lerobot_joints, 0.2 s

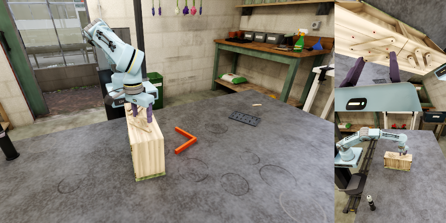R joints 25 54 42 63 -60 88 -131, 702 -68 204, 0 0 -100, -88 -48 0, 60. Torso joints 490. Base. Camera 1272 -188 521, -81 34 -48, 40 91 -2
{"j1.pos": 24.6, "j2.pos": 54.5, "j3.pos": 41.7, "j4.pos": 62.7, "j5.pos": -60.0, "j6.pos": 88.4, "j7.pos": -131.0, "grip.pos": 83, "t1.pos": 490.2, "forward.pos": 0.0, "left.pos": 0.0, "turn_left.pos": 0.0}

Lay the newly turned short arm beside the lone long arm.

{"j1.pos": 24.7, "j2.pos": 54.9, "j3.pos": 41.6, "j4.pos": 63.2, "j5.pos": -60.0, "j6.pos": 87.5, "j7.pos": -130.5, "grip.pos": 80, "t1.pos": 490.2, "forward.pos": 0.0, "left.pos": 0.0, "turn_left.pos": 0.0}
